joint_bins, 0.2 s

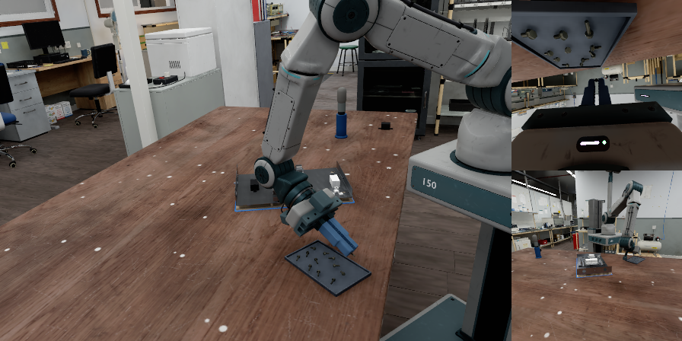R joints 18 59 -18 109 53 81 1, 413 -61 50, -16 85 -50, -98 -19 -1, 6. Torso joints 523. Base. Camera 864 394 497, -45 -80 -40, -85 52 -7

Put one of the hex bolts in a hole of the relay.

124 118 118 131 114 116 123 9 128 128 128 128
